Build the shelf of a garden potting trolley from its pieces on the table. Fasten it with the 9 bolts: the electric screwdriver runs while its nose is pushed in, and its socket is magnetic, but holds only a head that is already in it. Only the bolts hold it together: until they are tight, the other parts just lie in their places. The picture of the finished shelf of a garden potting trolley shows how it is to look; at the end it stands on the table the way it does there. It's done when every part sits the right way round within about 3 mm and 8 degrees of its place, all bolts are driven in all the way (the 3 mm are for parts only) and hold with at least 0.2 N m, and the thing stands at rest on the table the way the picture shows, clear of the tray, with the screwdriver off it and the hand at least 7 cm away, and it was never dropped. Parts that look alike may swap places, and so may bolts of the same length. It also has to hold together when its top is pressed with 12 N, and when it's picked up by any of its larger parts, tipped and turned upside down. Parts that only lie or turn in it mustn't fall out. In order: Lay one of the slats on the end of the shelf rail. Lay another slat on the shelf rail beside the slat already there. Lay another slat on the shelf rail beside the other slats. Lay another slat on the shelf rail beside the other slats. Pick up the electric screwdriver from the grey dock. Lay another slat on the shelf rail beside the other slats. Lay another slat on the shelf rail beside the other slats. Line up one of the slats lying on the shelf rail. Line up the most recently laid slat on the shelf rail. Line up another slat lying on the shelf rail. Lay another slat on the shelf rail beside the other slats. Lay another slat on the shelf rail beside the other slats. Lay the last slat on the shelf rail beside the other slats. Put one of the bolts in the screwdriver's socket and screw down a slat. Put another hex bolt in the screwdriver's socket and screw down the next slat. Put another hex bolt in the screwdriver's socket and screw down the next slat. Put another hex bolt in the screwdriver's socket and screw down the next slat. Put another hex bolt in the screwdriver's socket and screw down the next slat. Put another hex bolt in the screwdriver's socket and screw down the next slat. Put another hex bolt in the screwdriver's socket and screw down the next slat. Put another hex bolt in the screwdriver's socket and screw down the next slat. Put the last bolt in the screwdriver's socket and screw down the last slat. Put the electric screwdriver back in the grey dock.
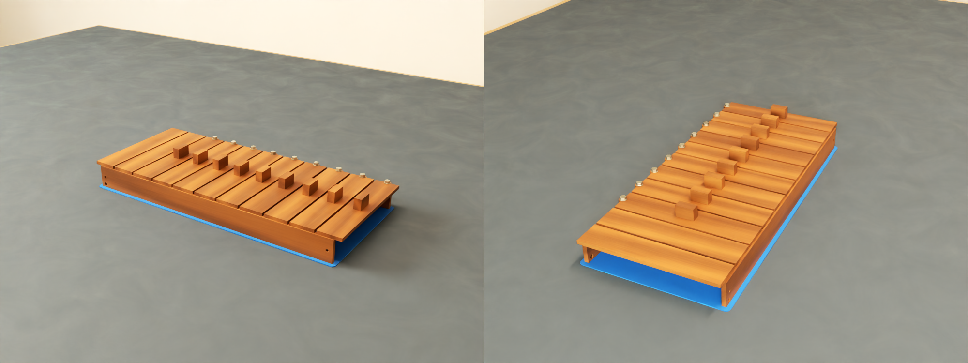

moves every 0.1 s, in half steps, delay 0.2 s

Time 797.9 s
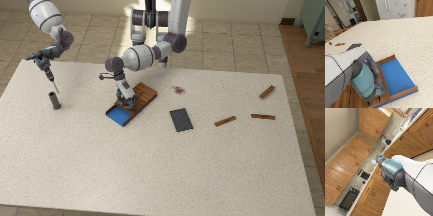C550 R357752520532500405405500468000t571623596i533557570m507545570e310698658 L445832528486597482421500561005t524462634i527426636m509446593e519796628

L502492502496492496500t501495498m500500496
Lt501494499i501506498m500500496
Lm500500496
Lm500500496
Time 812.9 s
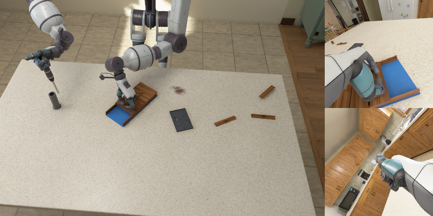C550 R356751520532500405405500468000t571623596i533557570m507545570e310698658 L446832528486597480419501559004t525460633i527427636m509444579e519796629

L502504500
hold
hold
hold
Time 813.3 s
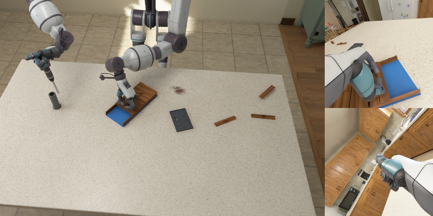C550 R357751520532500405405500468000t571623596i533557570m507545570e310698658 L446832528486597480419501559004t525460633i527427636m509444579e519796629

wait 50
Lt500497499i500503498
Lt500501500i500501500
Li500499500
hold
Lt500501500i500499500
Li500499500
Lt500505500i499494500m500500501
Lt500509500i499488499m500501506
Lt500506500i499491499m500500507
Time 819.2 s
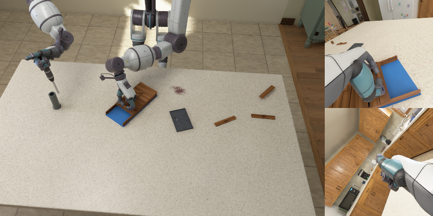C550 R357752520532500405405500468000t571623596i533557570m507545570e310698658 L447833528486597480419501559008t525463633i527426636m509444579e519796629

Lt499502500i499496500m500500507
Lt500498500m500500507
Lt500498500m500501506
L500496500t500499500m500501505
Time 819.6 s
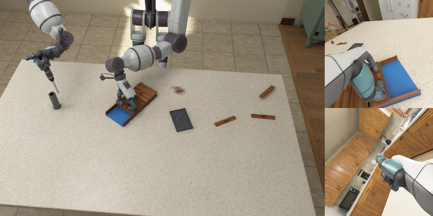C550 R357751520532500405405500468000t571623596i533557570m507545570e310698658 L447833528486597480419501559019t525470633i526415635m509444586e519796629

L500490502
L502482504
L504472506
L505468508
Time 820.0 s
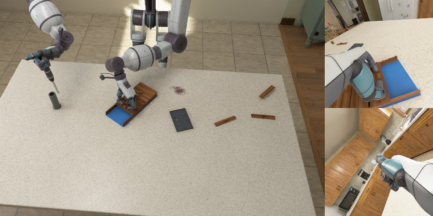C550 R357752520532500405405500468000t571623596i533557570m507545570e310698658 L447832528486597480419501559017t524468633i525416635m509446592e519796629

L505472508e508498495
L504482506
hold
L500498502
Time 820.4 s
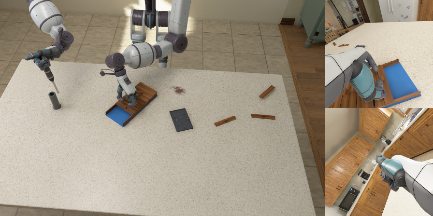C550 R357751520532500405405500468000t571623596i533557570m507545570e310698658 L447826530486597480419501559017t524468633i525416635m509446593e520796629

hold
hold
L500500500
hold
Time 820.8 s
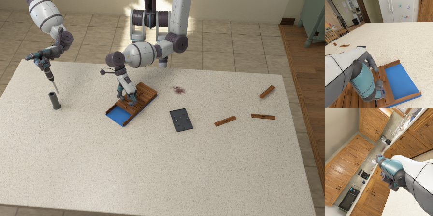C550 R356752520532500405405500468000t571623596i533557570m507545570e310698658 L448824530486597480419501559017t524468633i525416635m509446593e521796628

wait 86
L502486504
L507462511
L521456530502502500500
L539472557e545514528
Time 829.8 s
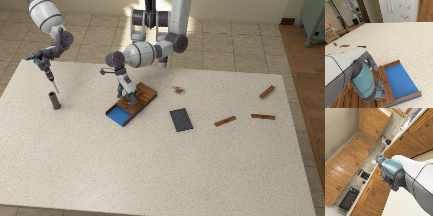C550 R357752520532500405405500468000t571623596i533557570m507545570e310698658 L448823530486597480419501559017t524468633i525416635m509446593e521796628

L543504561504502500500
L527534536
L509542511
L500524502
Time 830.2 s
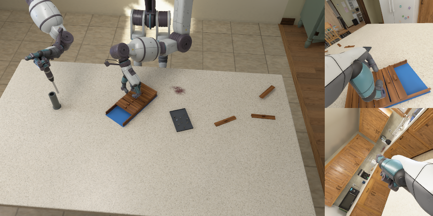C550 R357751520532500405405500468000t571623596i533557570m507545570e310698658 L454818540486597481420500560017t524468633i525416635m509446593e528798633

hold
hold
hold
hold
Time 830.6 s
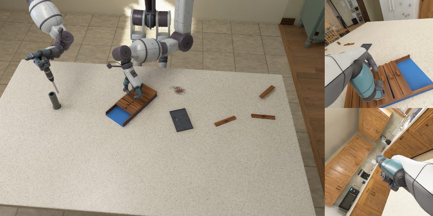C550 R356752520532500405405500468000t571623596i533557570m507545570e310698658 L455823541486597482420500560017t524468633i525416635m509446593e529799636

hold
hold
hold
hold
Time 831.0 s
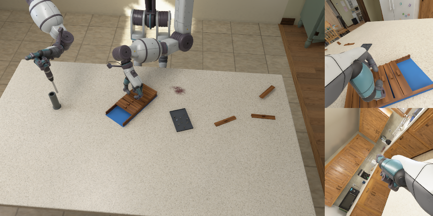C550 R357751521532500405405500468000t571623596i533557570m507545570e310698658 L456823542486597482420500560017t524468633i525416635m509446593e529799636

hold
hold
hold
hold
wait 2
